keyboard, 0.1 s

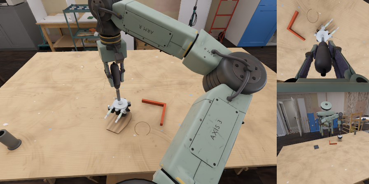R -86 322 420, -1 100 1, -91 0 -41, 31. Base. Camera 556, 0 68 73, 100 0 0

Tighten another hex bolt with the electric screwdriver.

> d6 r1 s10 x16
